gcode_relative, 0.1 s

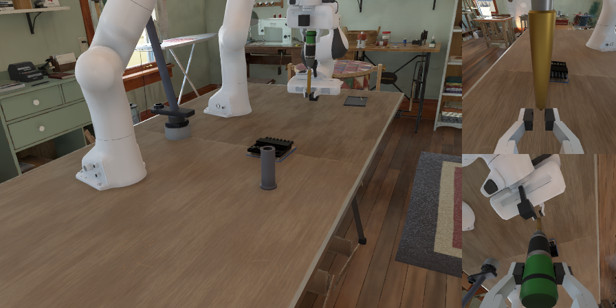R 445 243 1099, -1 1 -100, 94 -35 -1, 35. L 443 255 895, 9 -97 -24, -100 -9 0, 14. Camera 875 -1063 1251, -47 79 -39, 87 49 -6

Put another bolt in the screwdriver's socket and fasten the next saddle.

T1 G91 G1 X0.1 Y-0.1 Z0.0 A0.0 B0.0 C0.0 S25.1
T2 G91 G1 X0.1 Y-0.1 Z0.0 A0.0 B0.0 C0.0 S11.0
